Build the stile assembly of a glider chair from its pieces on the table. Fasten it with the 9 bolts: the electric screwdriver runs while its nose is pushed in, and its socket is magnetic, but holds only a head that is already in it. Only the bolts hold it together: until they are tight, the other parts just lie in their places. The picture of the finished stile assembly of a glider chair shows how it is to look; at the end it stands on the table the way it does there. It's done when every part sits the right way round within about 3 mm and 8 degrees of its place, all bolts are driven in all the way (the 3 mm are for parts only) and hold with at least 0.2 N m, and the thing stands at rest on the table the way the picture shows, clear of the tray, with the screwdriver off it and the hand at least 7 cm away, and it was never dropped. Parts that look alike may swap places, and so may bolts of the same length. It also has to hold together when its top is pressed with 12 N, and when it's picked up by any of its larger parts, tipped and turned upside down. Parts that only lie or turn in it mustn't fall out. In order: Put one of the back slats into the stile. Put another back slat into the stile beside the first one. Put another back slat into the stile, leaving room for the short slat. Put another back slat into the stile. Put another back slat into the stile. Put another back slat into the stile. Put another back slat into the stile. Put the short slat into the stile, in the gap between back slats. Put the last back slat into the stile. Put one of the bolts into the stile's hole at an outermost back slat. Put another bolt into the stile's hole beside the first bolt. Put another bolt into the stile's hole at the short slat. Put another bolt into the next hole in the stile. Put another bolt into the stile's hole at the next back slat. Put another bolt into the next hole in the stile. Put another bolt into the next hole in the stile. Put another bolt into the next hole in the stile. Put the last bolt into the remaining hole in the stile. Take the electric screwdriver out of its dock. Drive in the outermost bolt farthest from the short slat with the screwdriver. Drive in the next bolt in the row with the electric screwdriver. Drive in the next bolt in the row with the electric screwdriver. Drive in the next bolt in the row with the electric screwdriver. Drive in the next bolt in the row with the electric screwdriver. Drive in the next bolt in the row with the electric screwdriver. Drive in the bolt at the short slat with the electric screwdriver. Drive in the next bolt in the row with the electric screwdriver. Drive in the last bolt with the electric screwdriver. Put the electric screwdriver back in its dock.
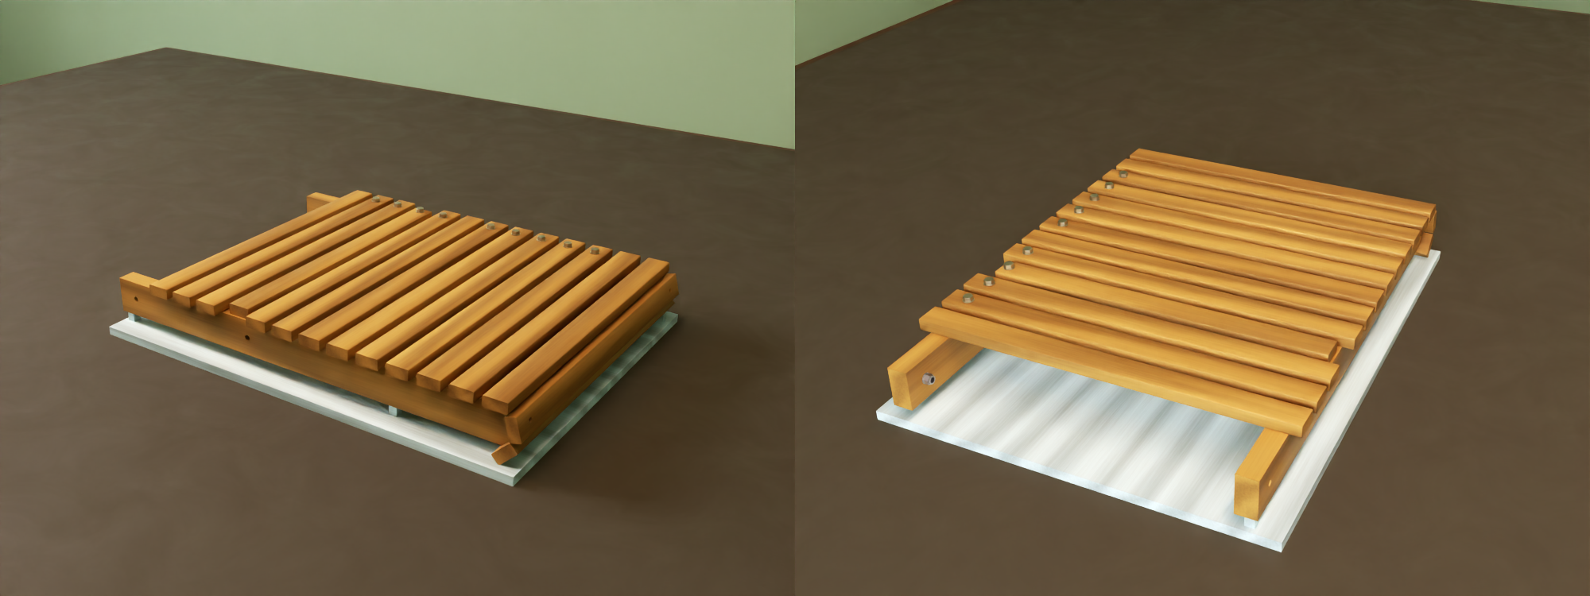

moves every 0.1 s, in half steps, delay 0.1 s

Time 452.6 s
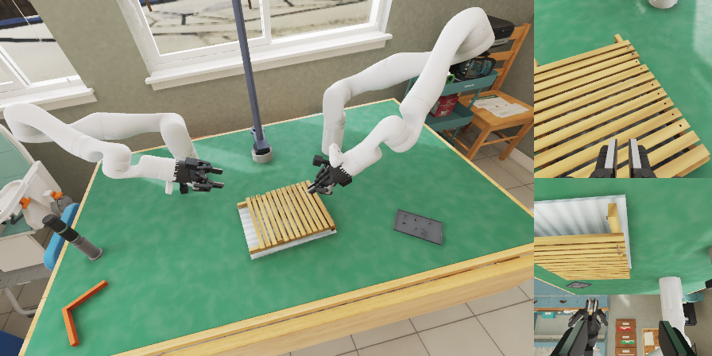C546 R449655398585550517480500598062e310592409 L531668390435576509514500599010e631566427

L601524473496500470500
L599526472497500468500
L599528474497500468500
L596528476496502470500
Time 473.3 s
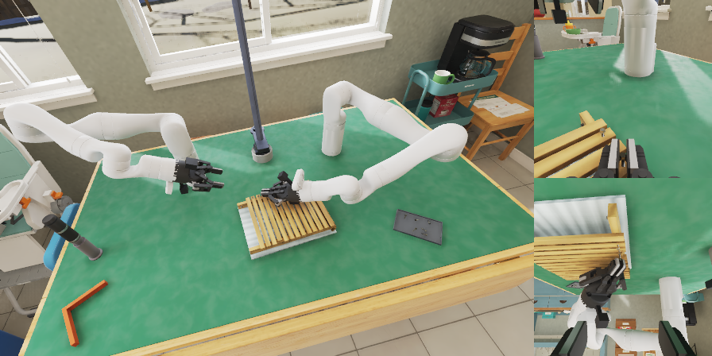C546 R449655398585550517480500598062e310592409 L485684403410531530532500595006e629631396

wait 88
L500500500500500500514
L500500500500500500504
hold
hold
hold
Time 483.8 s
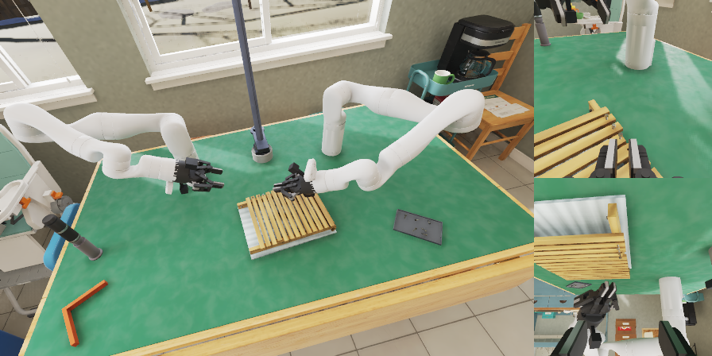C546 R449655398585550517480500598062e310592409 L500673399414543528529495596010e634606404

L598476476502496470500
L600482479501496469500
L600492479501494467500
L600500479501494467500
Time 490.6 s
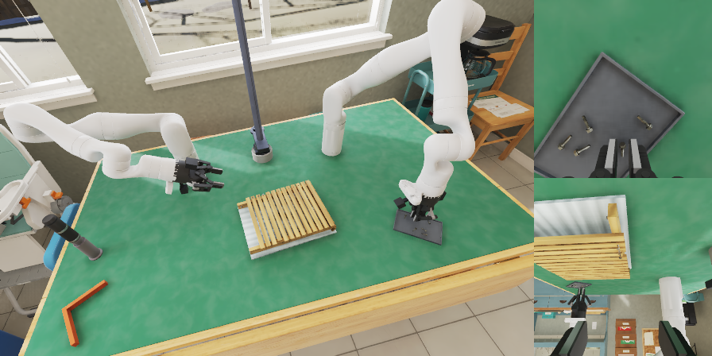C546 R449655398585550517480500598062e310592409 L617693373508600502484499599010e617556425

L502514501
L501510498
L500508500
hold
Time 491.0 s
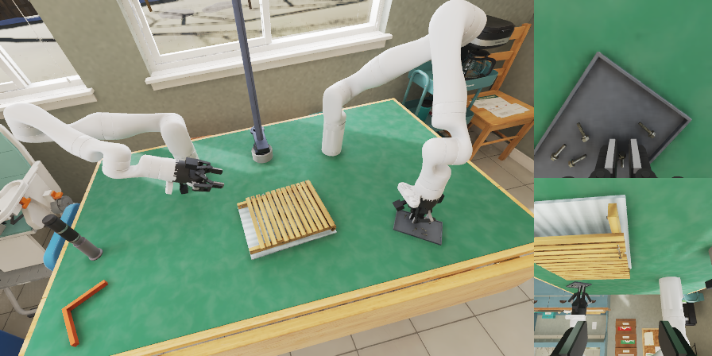C546 R449655398585551517480500598062e310592409 L618696373508600502485499599010e618558424

L500502500
hold
L500504500
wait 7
L500504500500502500490
hold
hold
hold
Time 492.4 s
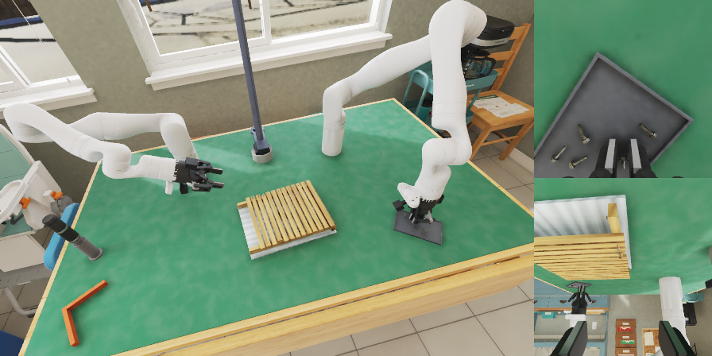C546 R449655398585550517480500598062e310592409 L618696373508600501486500599009e618558423

hold
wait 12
L499500502
L500494500
L498486501
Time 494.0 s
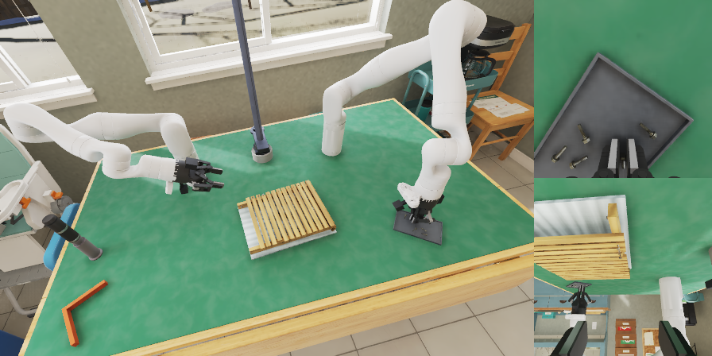C546 R449655398585550517480500598062e310592409 L617696373508600502486499599006e618558423

L492474500499500502500
L480470503501500504500
L467468507504502509500
L449472510506506514500
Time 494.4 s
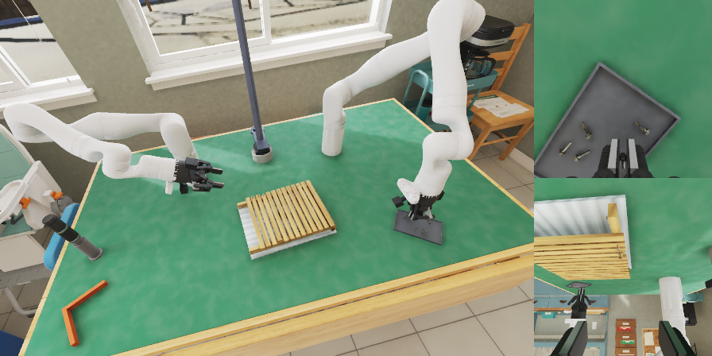C546 R449655398585550517480500598062e310592409 L615691373506600502486499599006e617556426

L434478514507508521500
L418484518507508525500
L410486524508508529500
L401488526508510531500
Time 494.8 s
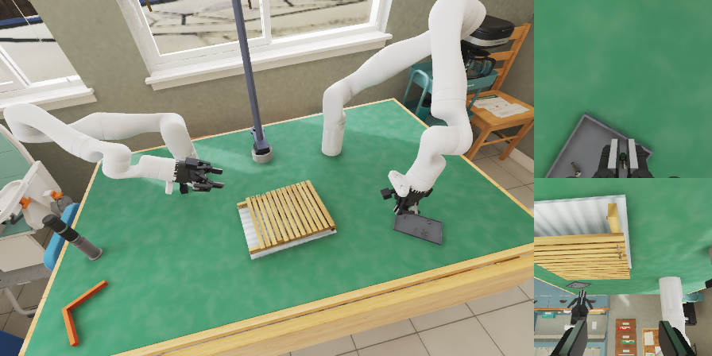C546 R449655398585550517480500598062e310592409 L600686377491599506492493599006e619555429

L399490527508510531500
L396492529508510531500
L397490525507508533500
L397490525507508533500e538542490
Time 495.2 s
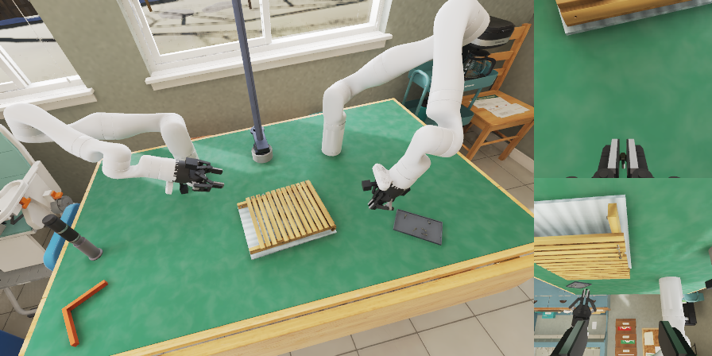C546 R449655398585550517480500598062e310592409 L579684382471595513502487599006e624558429

L399488525505510533500
L397488527505510533500
L397488525505508533500
L399488527503508532500
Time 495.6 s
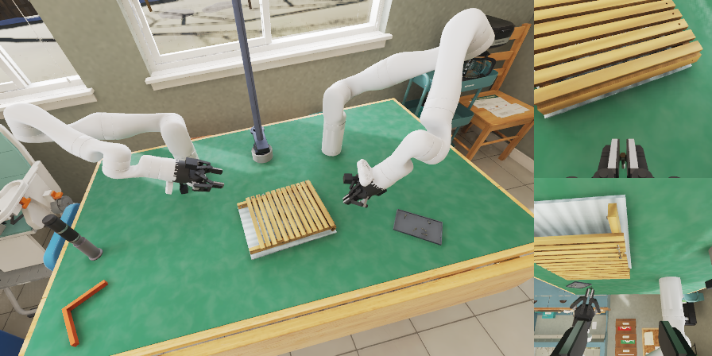C546 R449655398585550517480500598062e310592409 L558681387451585519511485598006e630566427

L399486527503508534500
L399486525503506534500
L399488525503506534500
L400488523501506534500
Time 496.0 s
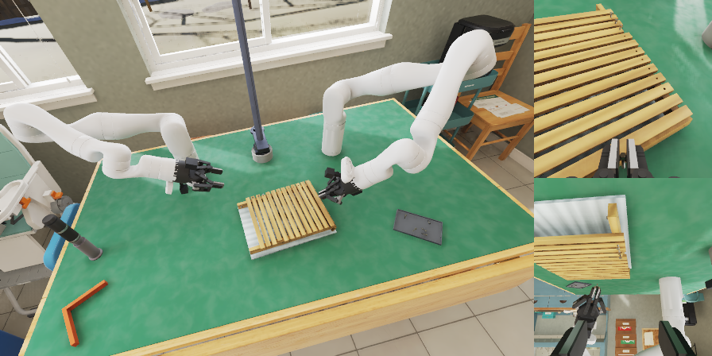C546 R449655398585550517480500598062e310592409 L536679393434571524520486597006e635578421

L402488524501506534500
L402486524501504534500
L399486525501504534500
L402486524499504531500
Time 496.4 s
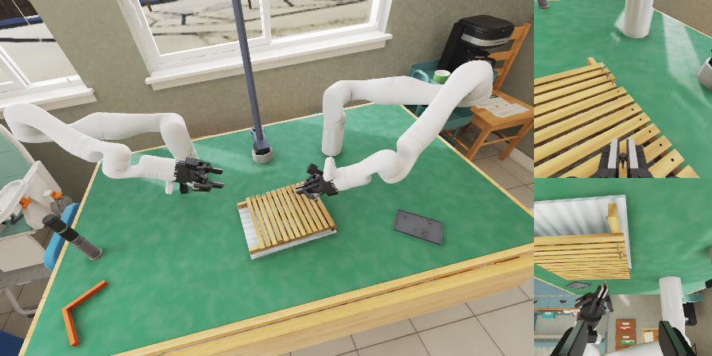C546 R449655398585550517480500598062e310592409 L516676398420553528527491596006e638594413

L407488521500502529500
L417492520499502527500
L433502516500500523500
L451510513499500516500
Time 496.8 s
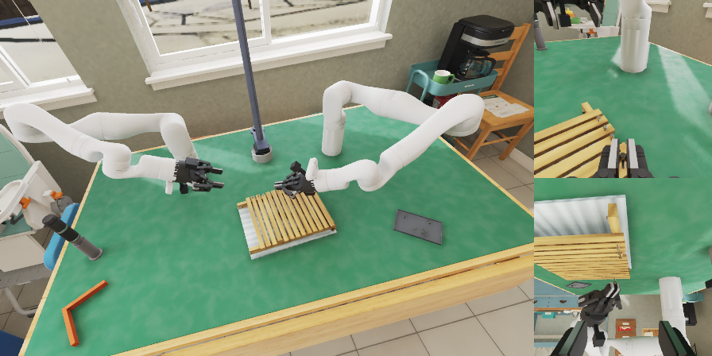C546 R449655398585550517480500598062e310592409 L497674402412537530531497595006e636613404

L466518509499500510500
L477522506498500506500
L489522503
L495520503
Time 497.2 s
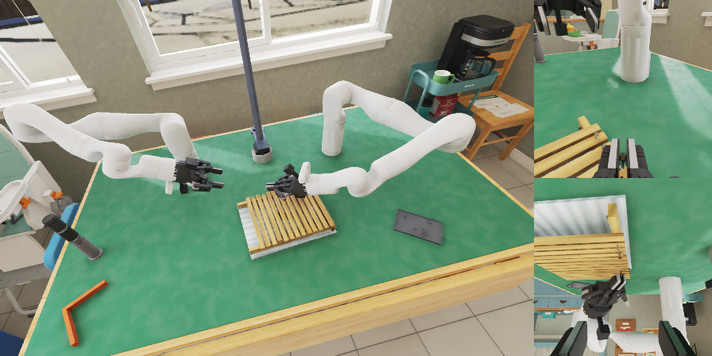C546 R449655398585551517480500598062e310592409 L490677404410530530531500595006e634626401

L498516499
L498510499
hold
hold
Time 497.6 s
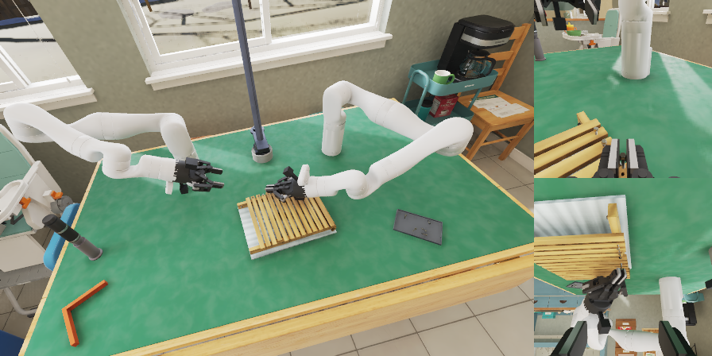C546 R449655398585551517480500598062e310592409 L490680404410530530531500595006e634629400

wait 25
L500502500
L500504500
L500506500
L500508500
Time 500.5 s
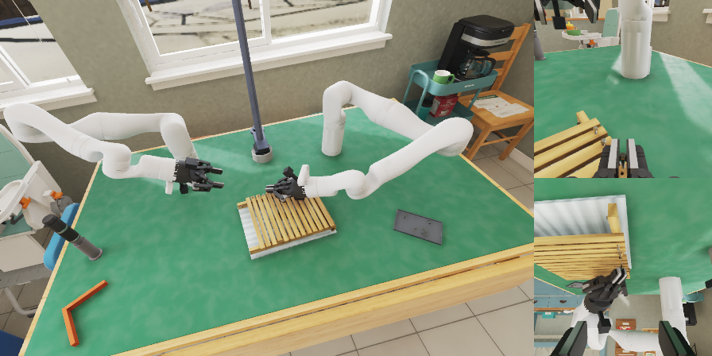C546 R449655398585550517480500598062e310592409 L490681404410531530531500595006e633629400

L500508500
L500506500
L501504498
L501504498
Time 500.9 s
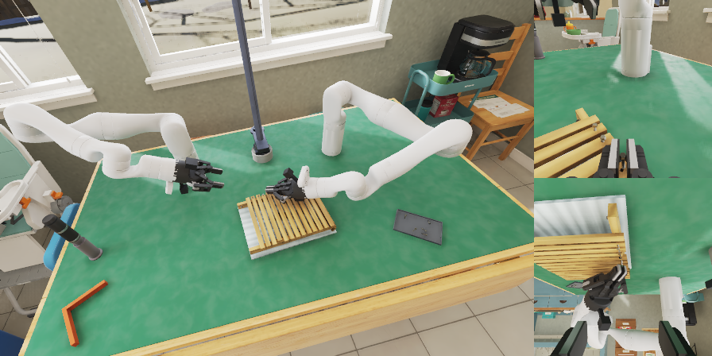C546 R449655398585550517480500598062e310592409 L490682404410530530531500595006e633631400

L500504500
hold
L500502500
L500502500
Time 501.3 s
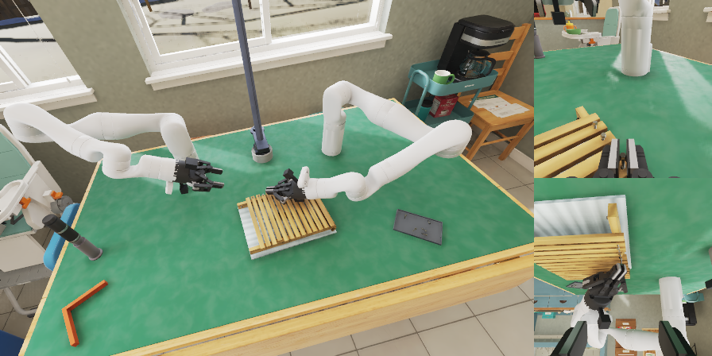C546 R449655398585550517480500598062e310592409 L490683404410531530531500595006e633631400

L500504500
L500506500
L500508500
hold
hold
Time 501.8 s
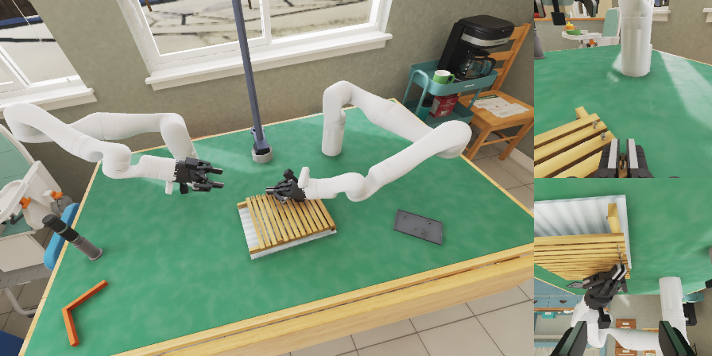C546 R449655398585550517480500598062e310592409 L490683404409530530531500595006e634632400

hold
hold
hold
hold
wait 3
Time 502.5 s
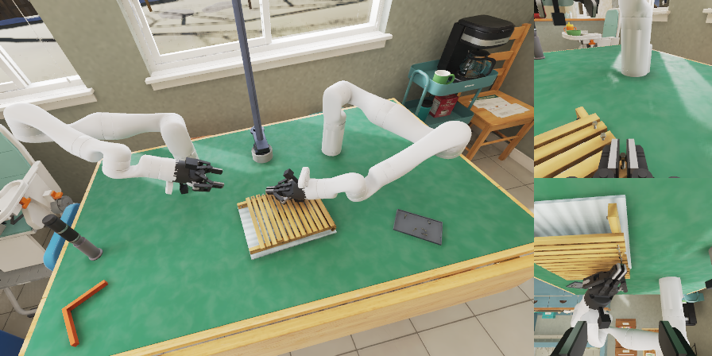C546 R449655398585550517480500598062e310592409 L490683404409530530531500595006e634632400

hold
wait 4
L498504501
L498500501
hold
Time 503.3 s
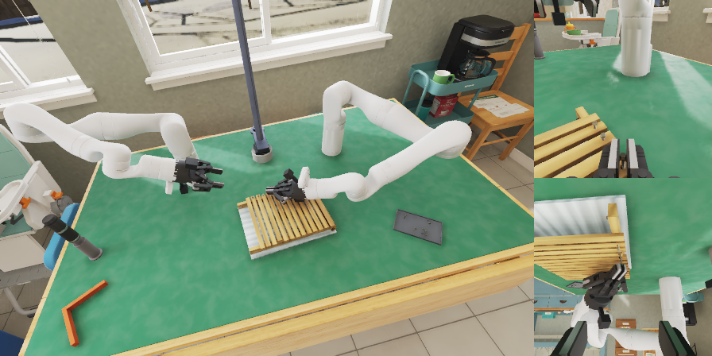C546 R449655398585550517480500598062e310592409 L490683404409530530531500595006e634632400

L498498501
L500500500
L500502500
L501502498
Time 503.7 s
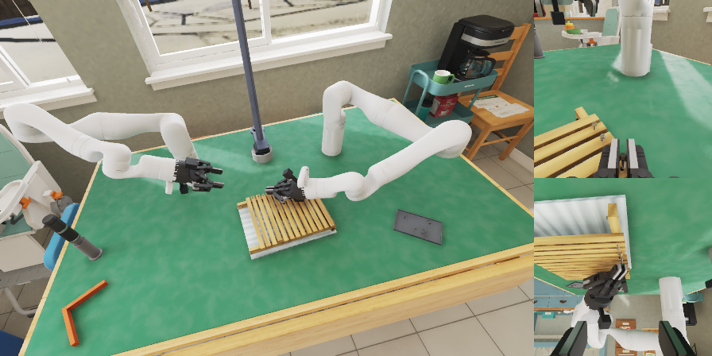C546 R449655398585550517480500598062e310592409 L490683404410531530531500595006e633631400

L501502496
hold
L501502498
L500504500
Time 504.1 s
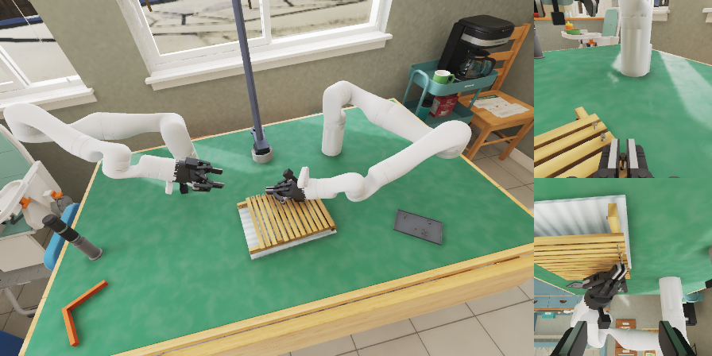C546 R449655398585550517480500598062e310592409 L490683404410530530531499595006e633632400

L501504498
L501506498
L501508498
hold
hold
